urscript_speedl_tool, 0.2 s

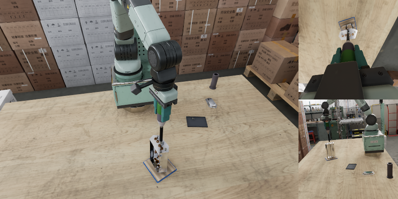R 38 457 454, 0 100 0, 48 0 -88, 36. Camera 800, -1 65 76, 100 1 0

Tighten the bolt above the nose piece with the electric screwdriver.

speedl(in_tool([0.005, 0.052, -0.029, 0.00, 0.00, 0.00]), a=5)
rq_move(254)
